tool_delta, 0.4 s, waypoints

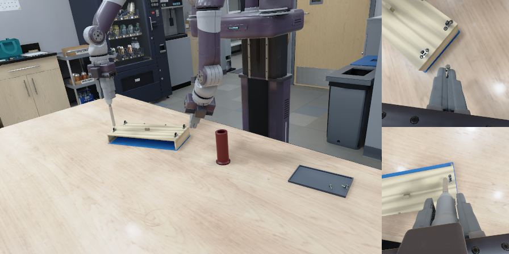R -355 287 1079, -1 100 -1, -93 0 37, 35. L -31 388 955, -31 85 43, 95 26 16, 2. Base. Camera 487, -4 39 92, 99 10 0

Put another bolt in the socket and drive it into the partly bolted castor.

R498505502500500500465 L528438534507505444502 B500500500
